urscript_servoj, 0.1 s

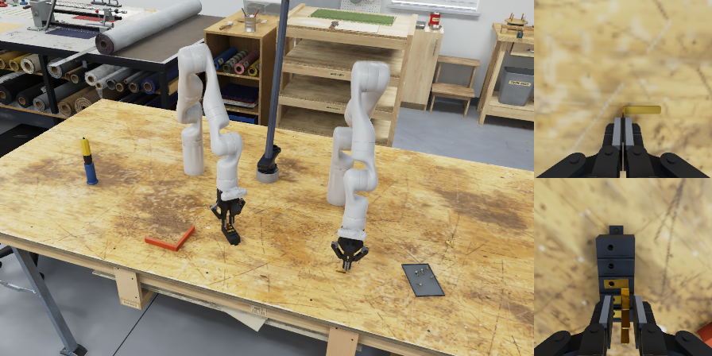R joints 34 42 -10 94 10 46 -4, 438 -9 72, 0 0 -100, 70 -72 0, 17. L joints -16 37 0 119 -6 16 17, 469 437 28, 14 1 -99, 7 -100 0, 1. Camera 1671 512 1078, -81 -25 -53, -31 95 3
servoj([0.5904, 0.7262, -0.1792, 1.6388, 0.1716, 0.7977, -0.0740]) # right
rq_move(203) # right
servoj([-0.2824, 0.6485, -0.0019, 2.0778, -0.1031, 0.2803, 0.3053]) # left
rq_move(253) # left

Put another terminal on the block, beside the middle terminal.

servoj([0.5889, 0.7253, -0.1790, 1.6394, 0.1715, 0.7976, -0.0733]) # right
rq_move(190) # right
servoj([-0.2813, 0.6492, -0.0009, 2.0776, -0.1029, 0.2803, 0.3047]) # left
rq_move(255) # left
